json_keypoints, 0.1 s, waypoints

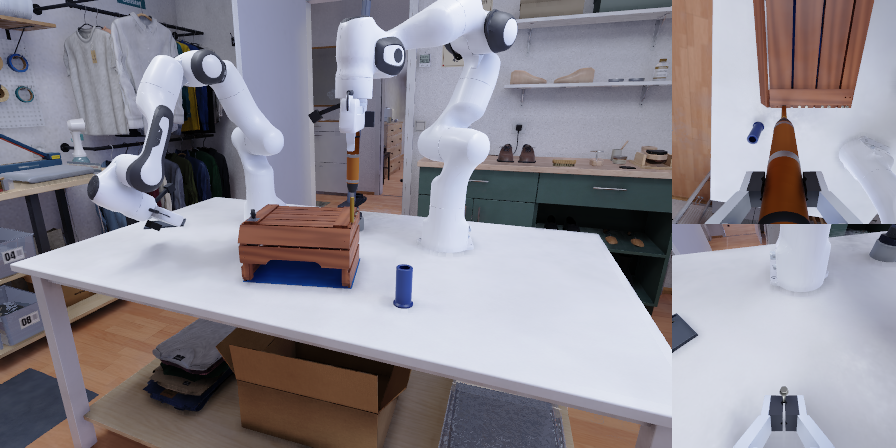R 384 -495 88, -81 20 -56, 26 97 -2, 2. L 435 169 366, 1 -3 -100, -97 -23 -1, 31. Camera 1372 523 468, -88 -38 -29, -39 92 -1
{"right": {"points": [480.4, -519.5, 154.9, 380.9, -505.8, 88.3, 386.5, -484.5, 87.9]}, "left": {"points": [433.7, 172.6, 486.0, 410.7, 163.7, 365.9, 460.2, 175.3, 366.3]}}

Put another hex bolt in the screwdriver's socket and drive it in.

{"right": {"points": [476.0, -500.7, 145.3, 377.7, -457.8, 90.2, 389.3, -437.6, 90.2]}, "left": {"points": [433.1, 172.4, 487.0, 425.6, 167.6, 366.9, 445.1, 172.2, 367.2]}}
